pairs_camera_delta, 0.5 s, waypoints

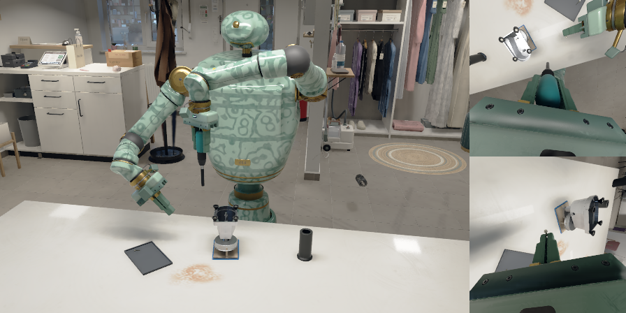R -211 175 1320, 67 73 14, 73 -60 -32, 2. L -107 -30 1300, 1 94 35, -75 -23 62, 34. Base. Camera 735, 0 -94 -35

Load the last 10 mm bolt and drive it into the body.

R: position x=+22 y=-25 z=+18 rotation rx=+24.7 ry=+27.9 rz=-8.7 grip=-2 | L: position x=+0 y=-1 z=+0 rotation rx=+0.3 ry=-0.4 rz=+0.1 grip=-10 | base forward=+0 left=+0 turn_left=+0.0
